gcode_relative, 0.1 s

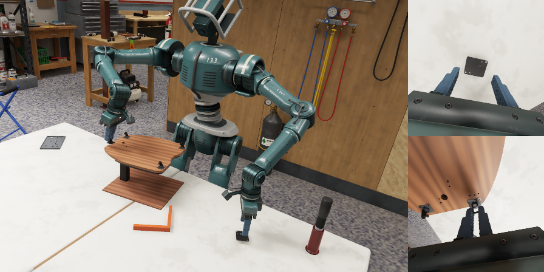R 492 -170 228, 4 -26 -97, 98 17 0, 11. L 442 440 61, 0 0 -100, -87 -49 0, 66. Base. Camera 1336 731 808, -80 -44 -41, -52 85 10

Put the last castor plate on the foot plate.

T1 G91 G1 X-0.4 Y0.2 Z-1.5 A0.0 B0.0 C0.0 S0.0
